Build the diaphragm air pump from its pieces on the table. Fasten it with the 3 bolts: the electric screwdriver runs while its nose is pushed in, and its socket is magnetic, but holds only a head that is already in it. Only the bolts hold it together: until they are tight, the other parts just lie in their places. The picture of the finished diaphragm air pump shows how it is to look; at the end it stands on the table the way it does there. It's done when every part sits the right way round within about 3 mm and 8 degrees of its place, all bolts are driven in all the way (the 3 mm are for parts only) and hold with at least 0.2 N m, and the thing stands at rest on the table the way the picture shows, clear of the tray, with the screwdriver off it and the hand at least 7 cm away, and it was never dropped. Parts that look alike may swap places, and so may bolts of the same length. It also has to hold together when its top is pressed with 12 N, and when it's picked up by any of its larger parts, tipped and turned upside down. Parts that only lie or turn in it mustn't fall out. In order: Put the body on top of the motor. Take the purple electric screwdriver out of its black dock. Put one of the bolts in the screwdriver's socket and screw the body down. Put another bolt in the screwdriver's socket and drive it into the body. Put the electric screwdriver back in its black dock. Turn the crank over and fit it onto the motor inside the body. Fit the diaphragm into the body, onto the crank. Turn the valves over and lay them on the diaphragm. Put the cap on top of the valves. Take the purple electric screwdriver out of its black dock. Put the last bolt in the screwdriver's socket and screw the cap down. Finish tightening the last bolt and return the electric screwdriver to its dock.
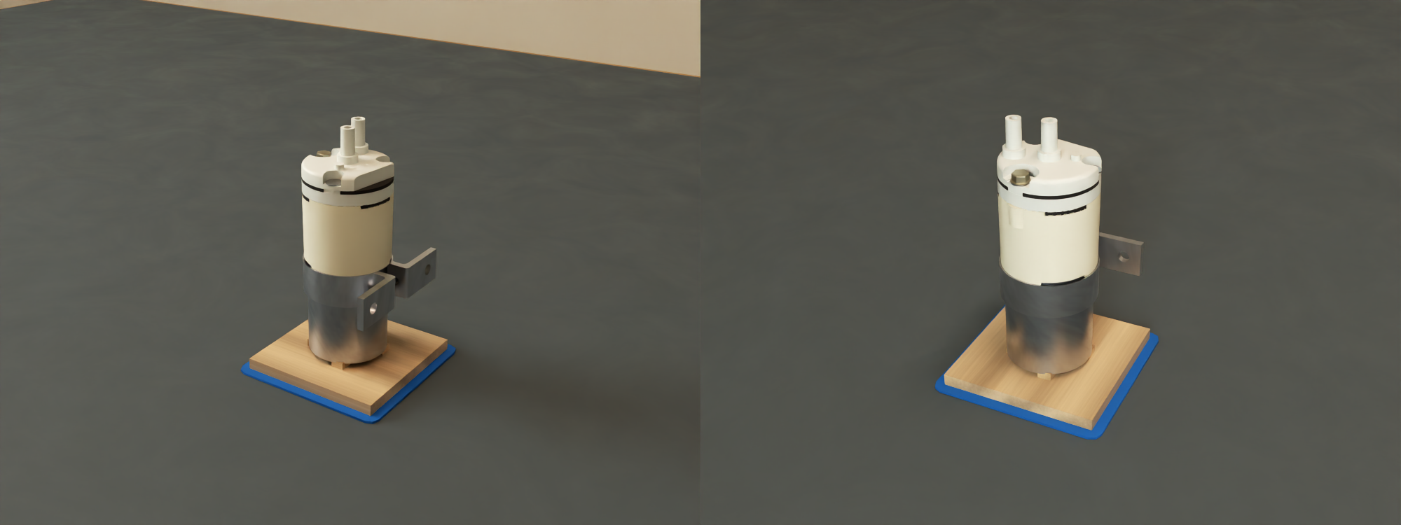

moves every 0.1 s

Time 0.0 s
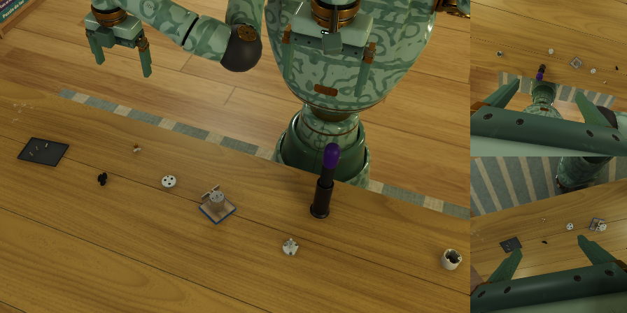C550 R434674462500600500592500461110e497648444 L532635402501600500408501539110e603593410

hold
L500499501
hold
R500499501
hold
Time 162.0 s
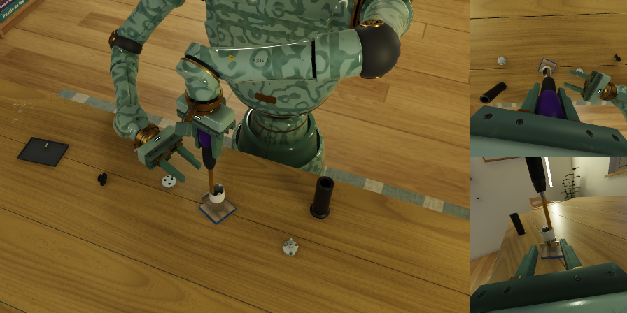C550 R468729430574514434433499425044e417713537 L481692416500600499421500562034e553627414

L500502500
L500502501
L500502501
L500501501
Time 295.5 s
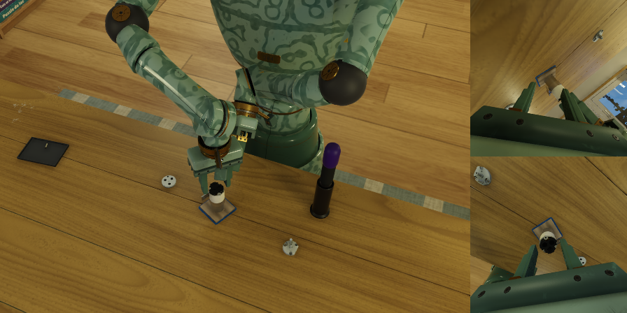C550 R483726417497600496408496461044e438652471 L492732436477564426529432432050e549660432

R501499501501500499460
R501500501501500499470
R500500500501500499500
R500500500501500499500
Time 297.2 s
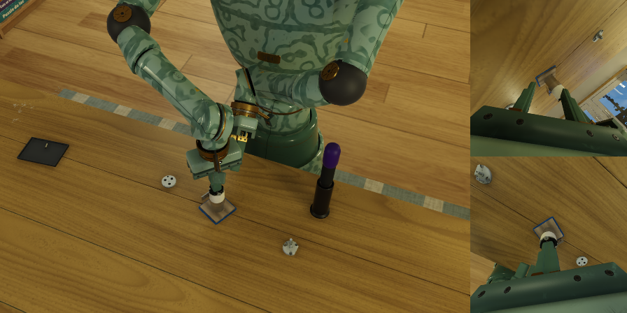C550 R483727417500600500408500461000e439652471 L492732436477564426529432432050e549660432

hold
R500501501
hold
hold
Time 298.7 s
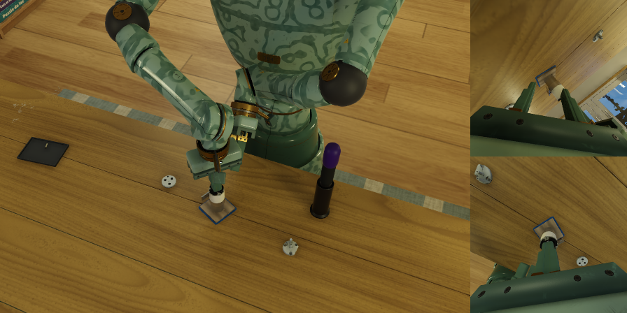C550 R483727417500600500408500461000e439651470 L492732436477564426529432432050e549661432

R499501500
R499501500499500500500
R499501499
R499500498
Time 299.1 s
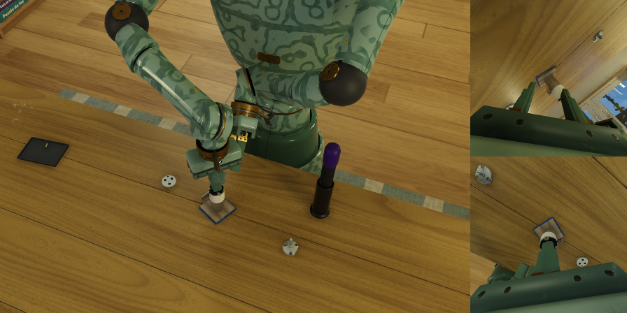C550 R483727417500600499408500461000e438651470 L492732436477564426529432432050e549661432

R500500499500500501500
R502501500
R502500502
R501500503
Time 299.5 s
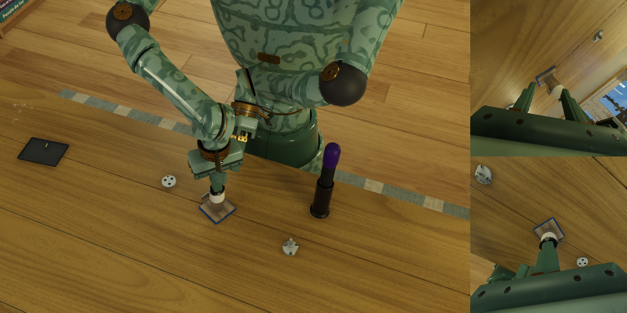C550 R484727417500600499408499461000e439651470 L492732436477564426529432432050e549661432

R499500502
R498501501
R498501500
R498500500
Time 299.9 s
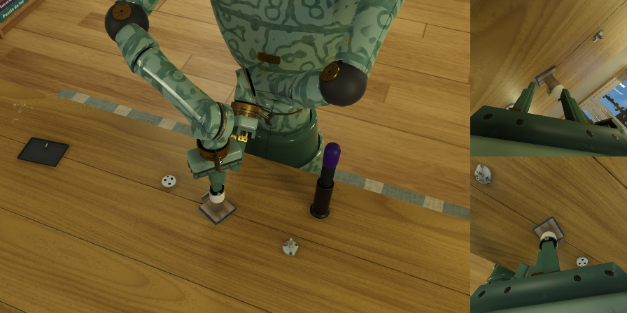C550 R483727417500600499408499461000e438651470 L492732436477564426529432432050e549661432

R499500499
R500501499
R501501500
hold
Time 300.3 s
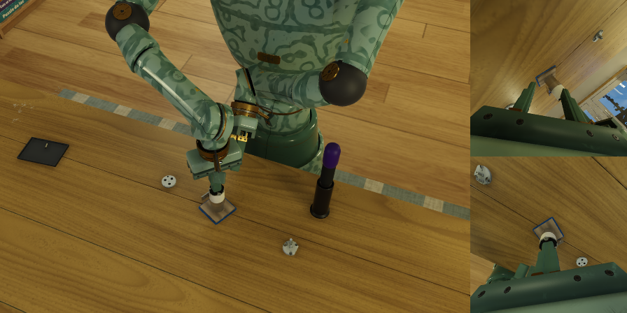C550 R483727417500600499408499461000e439651470 L492732436477564426529432432050e549661432

R501500501
hold
R500500501
hold
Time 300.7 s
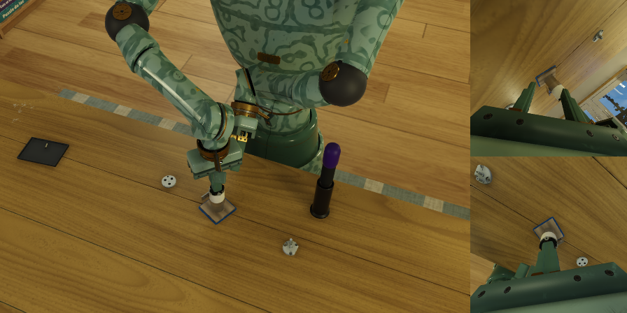C550 R483727417500600499408499461000e438651470 L492732436477564426529432432050e549661432

hold
hold
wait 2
Re501486494
hold
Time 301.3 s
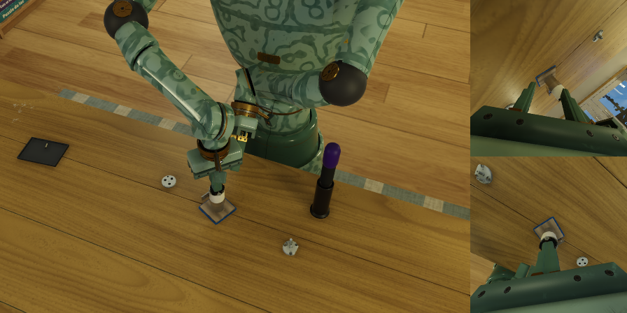C550 R483727417499600499408499461000e439649469 L492732436477564426529432432050e549661432

hold
hold
hold
hold
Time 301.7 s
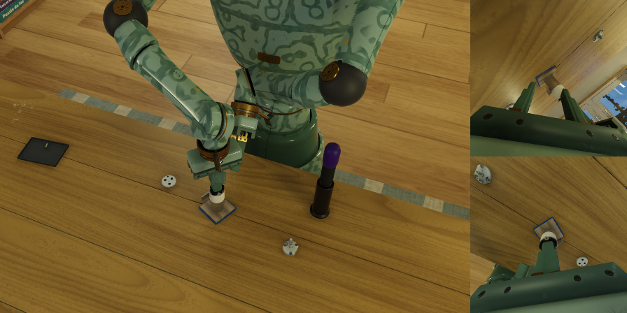C550 R483727417500600499408499461000e439647469 L492732436477564426529432432050e549661432

R499500500
R499498500
hold
hold
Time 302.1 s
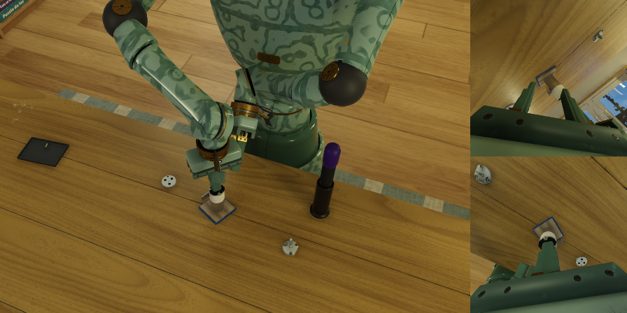C550 R483727417500600499408499461000e438647469 L492732436477564426529432432050e549661432

R500499500500500500540
R500499500500500500540
R500499500500500500531
R500500501
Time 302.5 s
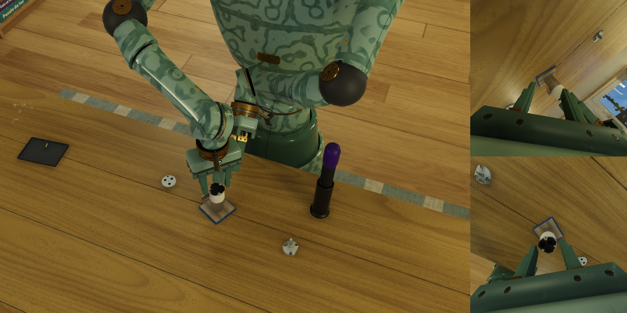C550 R483727417500600499408499461043e438647469 L492732436477564426529432432050e549661432

hold
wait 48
R500500500500500500476
R500501501501500499500
R501503501
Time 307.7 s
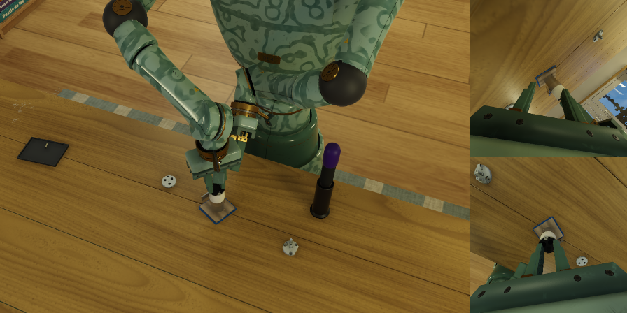C550 R483727418500600500408500461019e438647469 L492732436477564426529432432050e549661432

R501502501501500499500
R502500502502500499500
hold
R501499501
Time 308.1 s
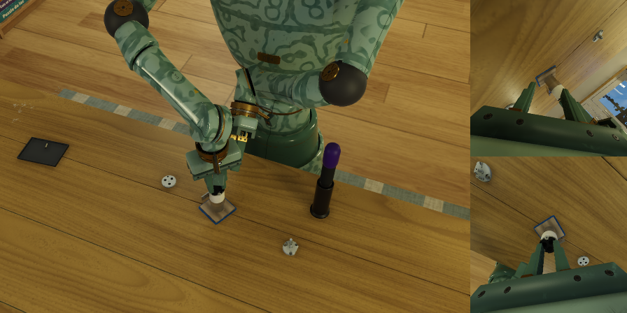C550 R484727418501600502408502461019e439648469 L492732436477564426529432432050e549661432

hold
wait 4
R500500501501500500500
hold
hold
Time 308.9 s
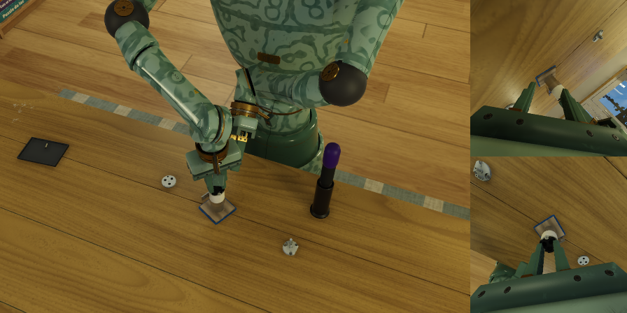C550 R483727418501600503408502462019e439648469 L492732436477564426529432432050e549661432

R500501500
hold
R500501500500501500500
R500501499500502500500
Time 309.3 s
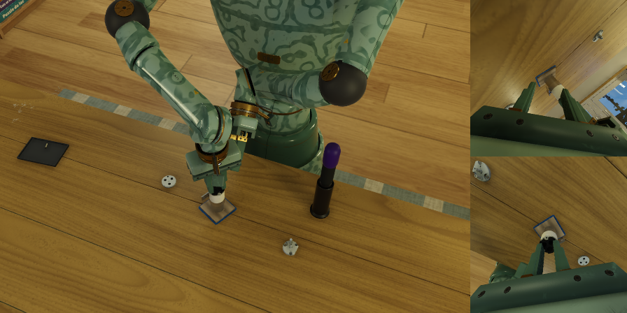C550 R483728418501600503407502462019e439648469 L492732436477564426529432432050e549661432

R500501499500502500500
R499500498500502500500
R499501498500502500500
R499501498500502500500
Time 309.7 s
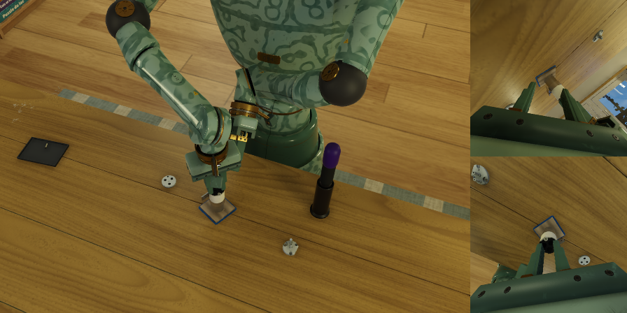C550 R483728417502600503406503465019e440648469 L492732436477564426529432432050e549661432

R499500498500502500500
R499500498500503500500
R499501498500503500500
R499501499500502500500
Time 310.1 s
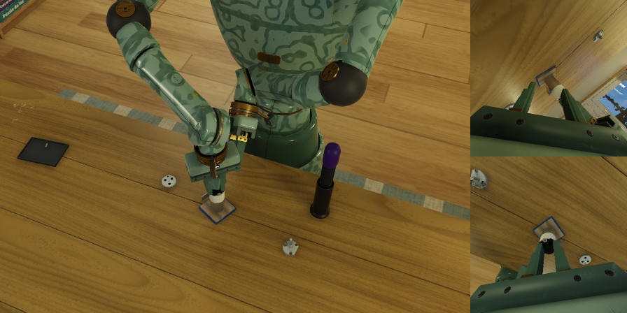C550 R483728417502600503405503468019e440648468 L492732436477564426529432432050e549661432

R499500499
hold
hold
hold
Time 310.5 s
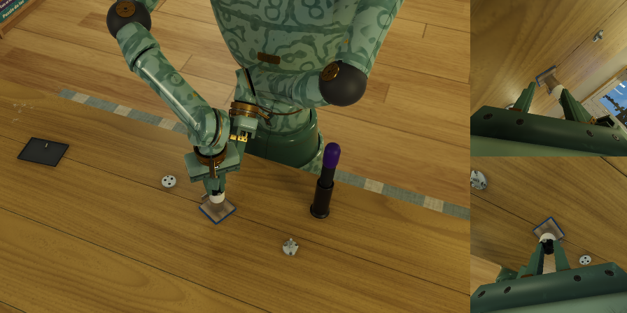C550 R483728417502600503405503469019e440648468 L492732436477564426529432432050e549661432

hold
hold
Re501491497
hold
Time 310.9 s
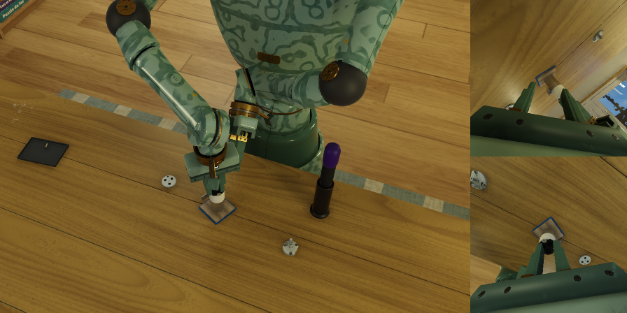C550 R483728416502600503405503469019e440647468 L492732436477564426529432432050e549661432

hold
hold
hold
hold
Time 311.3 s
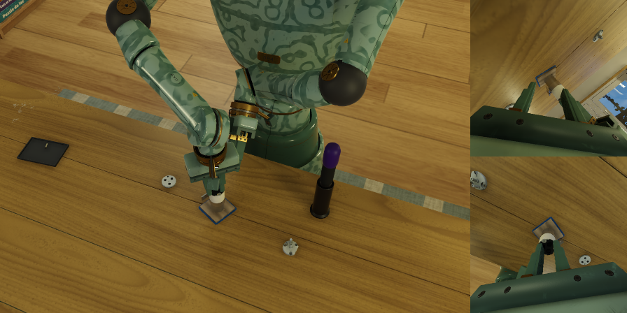C550 R483728416502600503405503469019e440646468 L492732436477564426529432432050e549661432

hold
hold
hold
hold
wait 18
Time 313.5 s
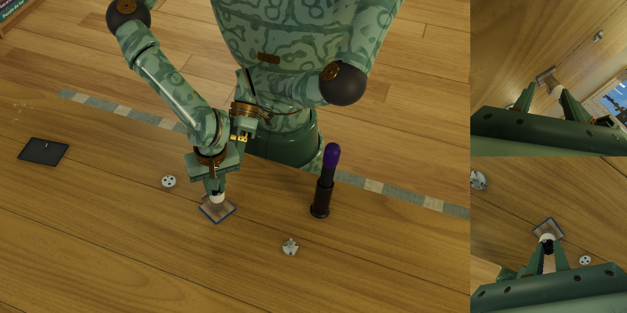C550 R483728417502600503405503469019e440646468 L492732436477564426529432432050e549661432

R500499500
R500498500
R500497500
hold
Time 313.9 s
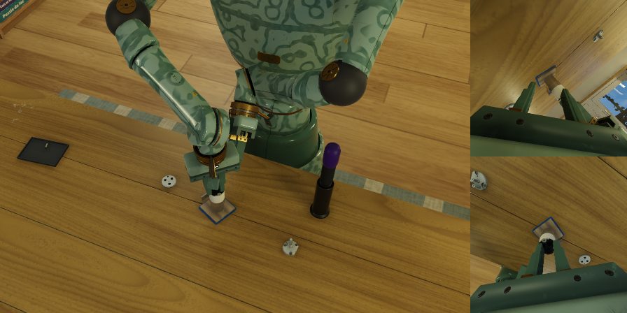C550 R483727416502600503405503469019e440646468 L492732436477564426529432432050e549661432

R500500501499500501500
R501501502498500501500
R502500502498500501500
R501499502498500501500
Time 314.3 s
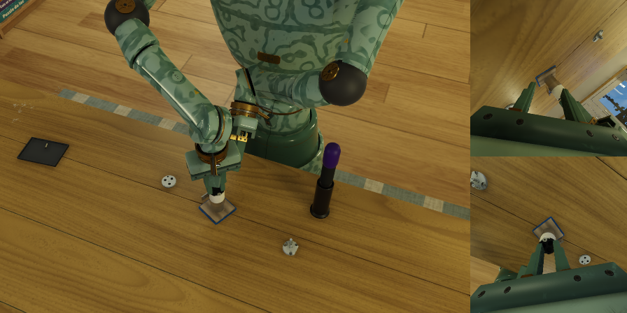C550 R483727417500600501405501469019e440645468 L492732436477564426529432432050e549661432

R501499502498500501500
hold
R501500501499500500500
hold
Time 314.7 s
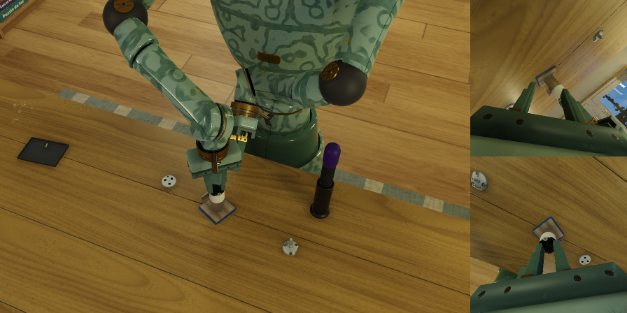C550 R483727417500600499405500469019e439645468 L492732436477564426529432432050e549661432

hold
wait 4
R500500500500500501500
hold
R501501501
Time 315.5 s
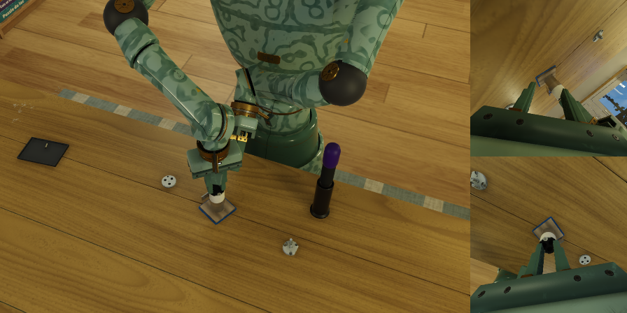C550 R483728417499600499405499469019e439645468 L492732436477564426529432432050e549661432

hold
R500501501
R500501500
hold
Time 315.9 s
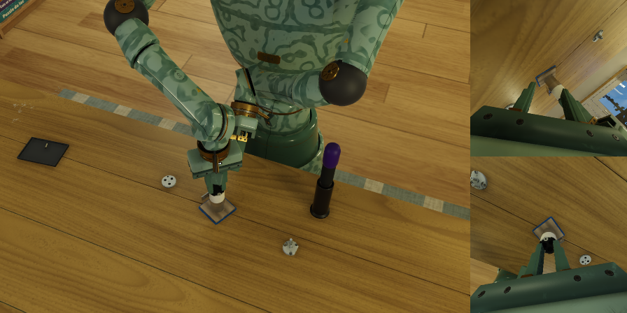C550 R483728418499600499405499469019e439645468 L492732436477564426529432432050e549661432

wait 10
R500502500
R500505500
R500508500500500499500
R500510500
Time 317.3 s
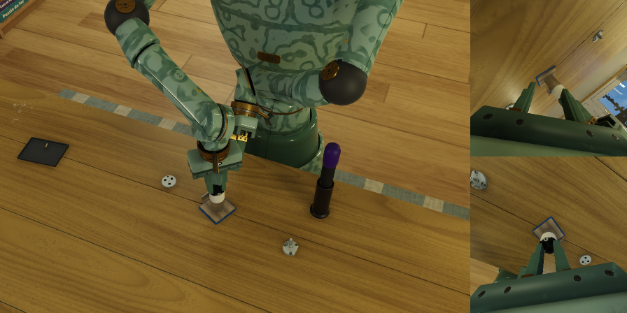C550 R483728417500600499405499469019e440646468 L492732436477564426529432432050e549661432

R500511500
R500511500500498500500
R500511500500497500500
R500512500500500500500
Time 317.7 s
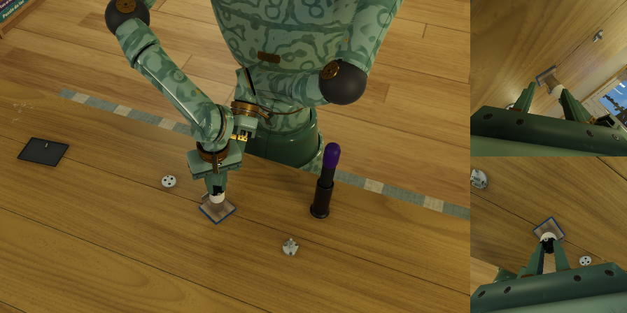C550 R483728417500600500405500467019e440646468 L492732436477564426529432432050e549661432

R500512500499503500500
R500512500499504500500
R500512500500503500500
R500512500500501500500
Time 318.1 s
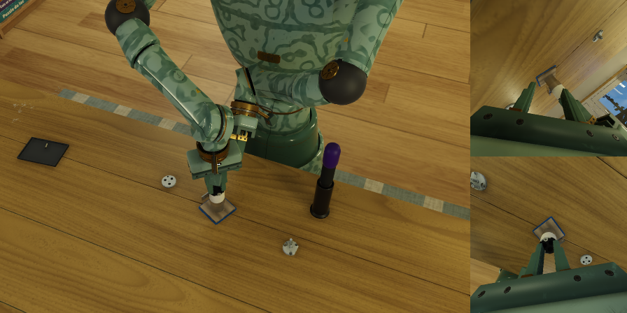C550 R483728417500600500404500470019e440646468 L492732436477564426529432432050e549661432

R500511500499499500500
R500511500499498500500
hold
hold
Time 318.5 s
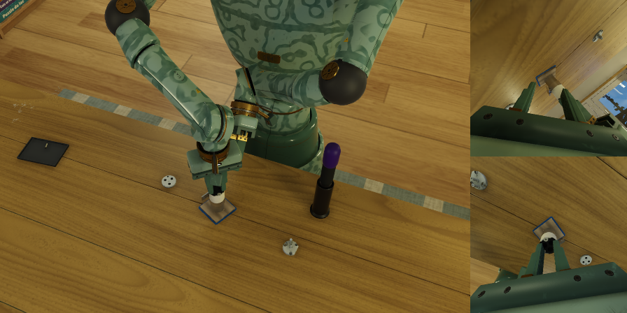C550 R483728417500600500405500469019e440646468 L492732436477564426529432432050e549661432

hold
Re503500499
hold
hold
